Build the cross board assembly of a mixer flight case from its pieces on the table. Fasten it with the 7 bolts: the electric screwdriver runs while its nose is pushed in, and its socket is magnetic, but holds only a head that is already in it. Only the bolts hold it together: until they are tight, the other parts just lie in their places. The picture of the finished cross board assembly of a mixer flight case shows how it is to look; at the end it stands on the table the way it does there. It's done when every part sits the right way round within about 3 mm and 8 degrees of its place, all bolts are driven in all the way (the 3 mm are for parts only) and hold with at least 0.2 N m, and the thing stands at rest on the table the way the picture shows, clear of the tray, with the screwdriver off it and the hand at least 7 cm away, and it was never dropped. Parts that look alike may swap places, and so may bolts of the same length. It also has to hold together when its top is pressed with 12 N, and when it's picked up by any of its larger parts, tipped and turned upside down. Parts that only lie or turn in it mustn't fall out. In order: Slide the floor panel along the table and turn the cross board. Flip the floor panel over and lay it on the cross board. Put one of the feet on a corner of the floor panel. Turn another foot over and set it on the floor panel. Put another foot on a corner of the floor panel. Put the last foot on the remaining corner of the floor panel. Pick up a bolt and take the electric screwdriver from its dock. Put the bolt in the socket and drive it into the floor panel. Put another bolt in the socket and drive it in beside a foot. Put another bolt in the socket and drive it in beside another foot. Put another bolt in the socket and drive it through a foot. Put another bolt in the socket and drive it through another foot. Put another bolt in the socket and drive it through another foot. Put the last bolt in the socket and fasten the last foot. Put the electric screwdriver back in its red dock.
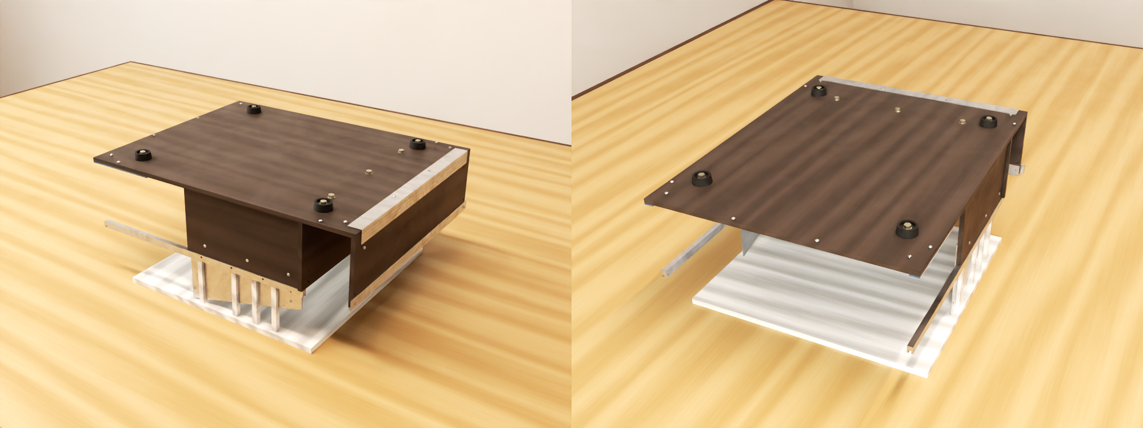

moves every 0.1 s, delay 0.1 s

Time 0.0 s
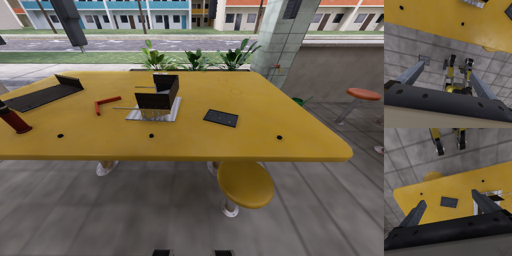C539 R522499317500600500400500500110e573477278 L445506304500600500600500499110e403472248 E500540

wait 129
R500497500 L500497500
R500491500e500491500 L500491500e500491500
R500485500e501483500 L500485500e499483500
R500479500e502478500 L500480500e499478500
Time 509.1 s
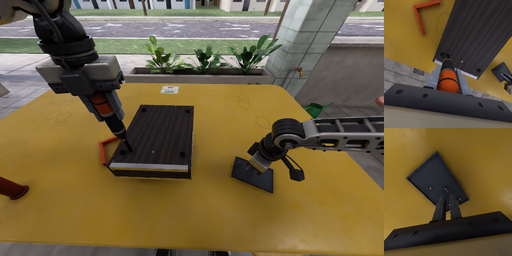C545 R553613308492599508428500431010e617530274 L450551310500600501599500516034e387510277 E500545

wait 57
R500501500
R500503500500498500500 L500499500500499500500
R500505500500496500500 L500496500500498500500
R499508500500495500500 L500495500500496500500
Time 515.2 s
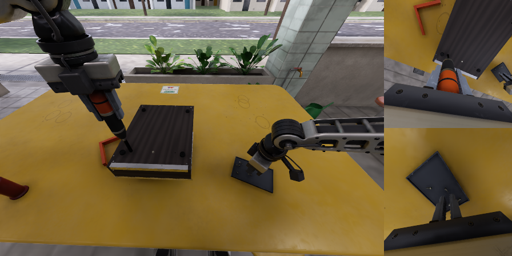C545 R553613308492599508428500430010e617530274 L450551310500600501599500517034e387510277 E500545

R499509499500494500500 L501491500501494500500
R500509499500495500500 L503479501
R500509500500497500500 L507470502
R500509500 L522471506
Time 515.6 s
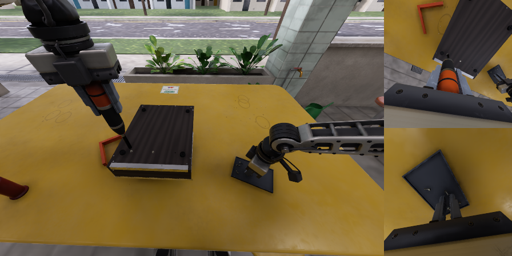C545 R553617307492599507434500425010e616531275 L451545310500600501597500523034e388508277 E500545

R500508500500499500500 L537477510500501500500
R500505500 L546482512e539480524
R500502500500500500489e498497502 L549484512500501500500
L549487512500502499500e544484520
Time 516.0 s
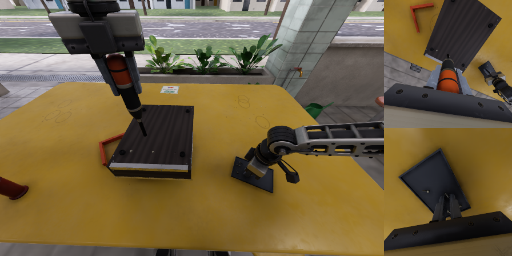C545 R553619308492599507435500424010e615532276 L467535315500600501598500522034e401500285 E500545

Re499499501 L550490513
L551494514500502500500e549495516
R500501500e499498502 L552496514
L551502514500502500500
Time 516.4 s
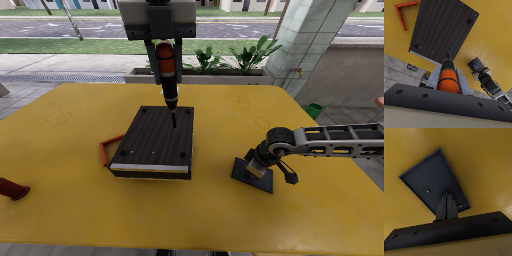C545 R553621308492599507435500424001e615533276 L486533320500600500598500519034e421494294 E500545

L549503515
L543505513501501500500
L536504511501501500500
L527503508
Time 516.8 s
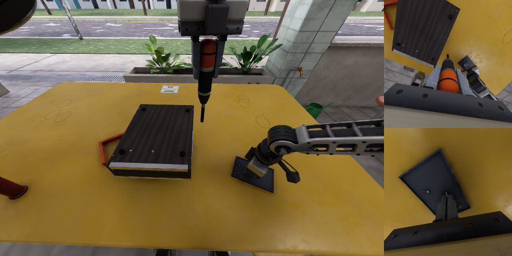C545 R553619308492599507435500424002e615531276 L509532326499600500599500517034e442494298 E500545

L519502506
L510501503
hold
hold
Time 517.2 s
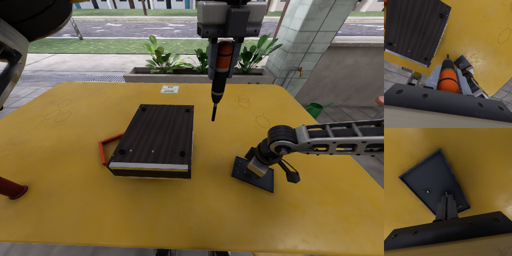C545 R553619308492599507435500424002e615531276 L516533328500600501599500517034e452495298 E500545

hold
hold
L500499500500501500500
hold
hold
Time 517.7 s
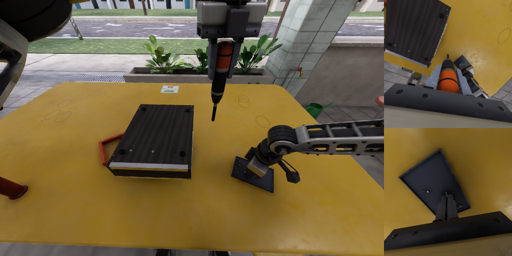C545 R553619308492599507435500424002e615531276 L516533328500600501599500516034e452495298 E500545

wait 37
R500500500
R500493500
R499486500499501500500
R498482500497505498500 L500498500
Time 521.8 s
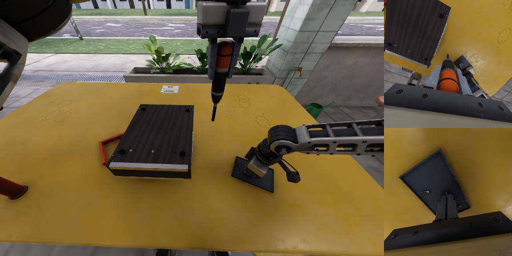C545 R553619307492599507435500424002e615530276 L516534328500600501599500516034e452495298 E500545

R498484501495509496500
R496487502493513495500
R496489501491515495500
R496488501491515495500
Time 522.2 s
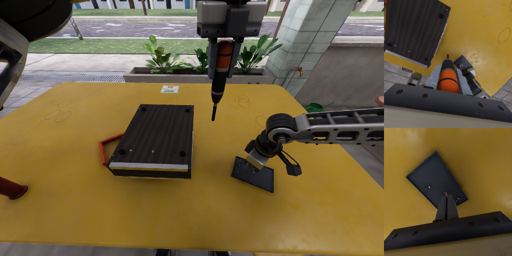C545 R552611308497600500426498433002e613527279 L516533328500600501599500516034e452495298 E500545

R497488502491516495500
R497488502491516495500
R496488501491515495500
R495488500491515495500
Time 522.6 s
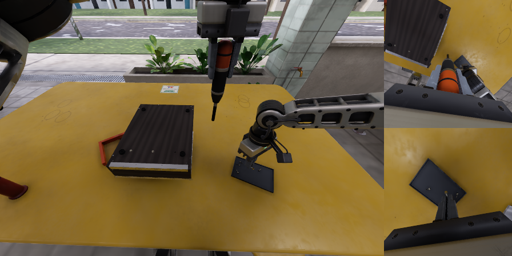C545 R551606309503599487412496452002e608525284 L516533328500600501599500516034e452495298 E500545

R494488500490516496500
R494489501490516497500e490495509
R495490501490515497500
R494489501490515498500
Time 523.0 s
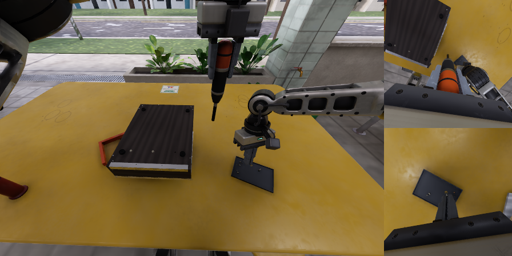C545 R548601309504596471403496475002e603524289 L516534328500600501599500516034e452495298 E500545

R493489501490516499500
R493488501490516500500
R494487501490515500500
R493487501490515501500
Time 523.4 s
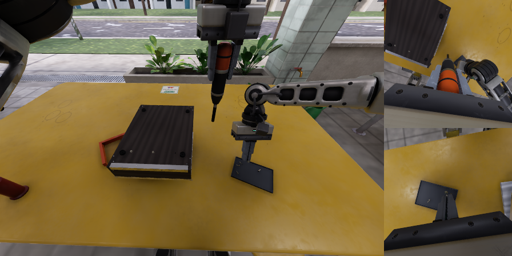C545 R545597309497590457400497499002e601524291 L516534328500600501599500516034e452496298 E500545

R493487501489516501500
R492488501489516501500
R491488502490515502500
R491488502490515503500e500500500
